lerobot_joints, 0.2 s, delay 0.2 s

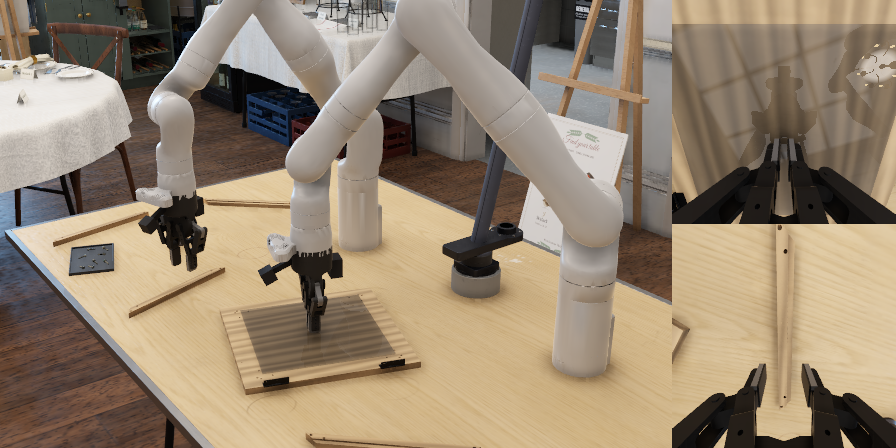R joints -3 34 0 109 0 37 21, 486 -354 73, 0 0 -100, 30 -95 0, 40. L joints 50 42 4 100 -5 38 -23, 386 -18 44, 0 0 -100, -34 -94 0, 7. Camera 1166 1222 821, -52 -77 -37, -83 56 -2
{"right_j1.pos": -3.2, "right_j2.pos": 34.5, "right_j3.pos": 0.2, "right_j4.pos": 108.6, "right_j5.pos": -0.1, "right_j6.pos": 36.9, "right_j7.pos": 20.9, "right_grip.pos": 47, "left_j1.pos": 49.5, "left_j2.pos": 41.8, "left_j3.pos": 4.2, "left_j4.pos": 99.8, "left_j5.pos": -4.6, "left_j6.pos": 38.3, "left_j7.pos": -23.1, "left_grip.pos": 9}

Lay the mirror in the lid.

{"right_j1.pos": -3.2, "right_j2.pos": 34.5, "right_j3.pos": 0.2, "right_j4.pos": 108.6, "right_j5.pos": -0.1, "right_j6.pos": 36.9, "right_j7.pos": 20.9, "right_grip.pos": 46, "left_j1.pos": 49.5, "left_j2.pos": 42.0, "left_j3.pos": 4.2, "left_j4.pos": 99.9, "left_j5.pos": -4.6, "left_j6.pos": 38.1, "left_j7.pos": -23.1, "left_grip.pos": 0}
